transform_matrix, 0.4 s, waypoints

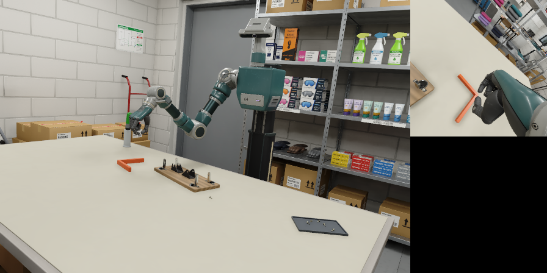R 583 -287 142, 0 0 -100, 100 2 0, 3, tips 17 34 106, 18 60 108, 6 44 74, -10 40 66, -22 39 59. Base. Camera 1557 804 420, -79 -58 -18, -60 79 9
matrix: -0.017 1.000 0.000 0.583 1.000 0.017 -0.003 -0.287 -0.003 0.000 -1.000 0.142; gripper: 0.003; thumb: 0.017 0.034 0.106; index: 0.018 0.060 0.108; middle: 0.006 0.044 0.074; ring: -0.010 0.040 0.066; little: -0.022 0.039 0.059
base: 0.000 0.000 0.000

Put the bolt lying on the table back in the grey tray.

gripper: 0.002; index: 0.019 0.060 0.107; middle: 0.006 0.044 0.075; little: -0.021 0.039 0.060
base: 0.017 0.106 0.000
